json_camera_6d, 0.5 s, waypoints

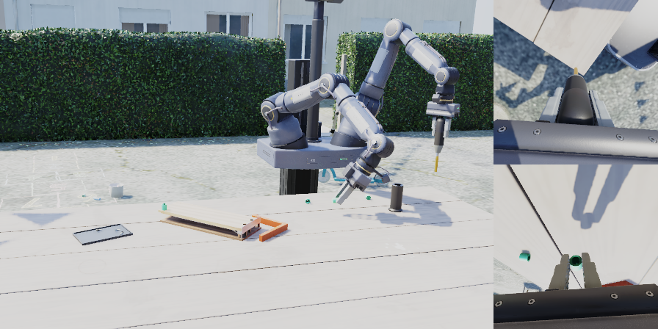R 310 116 1615, -56 79 26, 10 38 -92, 17. L 762 -122 1891, -2 97 24, -69 -19 70, 36. Base. Camera 538, 2 -97 -23
{"right": {"position": [0.310, 0.116, 1.615], "rotation": [0.823, 0.486, 0.292, 0.105, 0.376, -0.921], "gripper": 0.017}, "left": {"position": [0.762, -0.122, 1.891], "rotation": [-0.727, 0.146, -0.671, -0.686, -0.186, 0.703], "gripper": 0.036}, "base": [0.000, 0.000, 0.000]}

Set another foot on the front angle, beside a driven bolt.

{"right": {"position": [0.253, 0.117, 1.573], "rotation": [0.542, 0.267, 0.797, 0.599, 0.543, -0.589], "gripper": 0.009}, "left": {"position": [0.762, -0.123, 1.891], "rotation": [-0.727, 0.150, -0.670, -0.686, -0.185, 0.704], "gripper": 0.020}, "base": [0.000, 0.000, 0.000]}
